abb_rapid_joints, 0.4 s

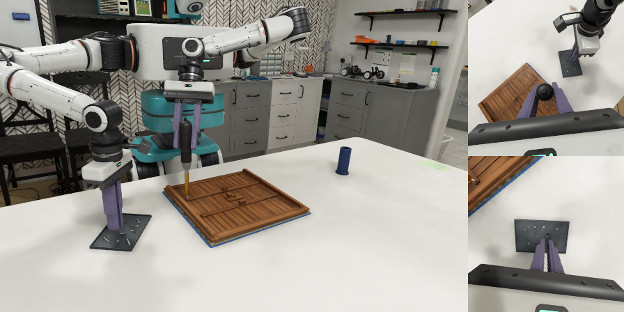R joints 82 67 -101 110 -99 75 -4, 406 -326 34, 0 0 -100, 76 -65 0, 8. L joints 108 0 -100 114 -106 69 -94, 362 -126 188, 39 -27 -88, -57 -82 0, 34. Torso joints 335. Base. Camera 1107 -431 457, -80 49 -35, 51 86 3
T_ROB_R: MoveAbsJ [82.2,66.6,-100.6,110.5,-99.3,74.5,-3.7], vmax, fine, tool0;
T_ROB_R: g_MoveTo 7.5;
T_ROB_L: MoveAbsJ [108.4,-0.1,-99.6,114.2,-106.4,69.4,-94.3], vmax, fine, tool0;
T_ROB_L: g_MoveTo 34.4;
Set_torso [334.5];
Set_base [0.0,0.0,0.0];

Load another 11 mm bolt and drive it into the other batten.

T_ROB_R: MoveAbsJ [80.2,64.7,-101.2,108.3,-100.6,72.4,-3.5], vmax, fine, tool0;
T_ROB_R: g_MoveTo 8.8;
T_ROB_L: MoveAbsJ [108.0,-0.5,-100.1,114.1,-107.1,69.2,-93.8], vmax, fine, tool0;
T_ROB_L: g_MoveTo 0.4;
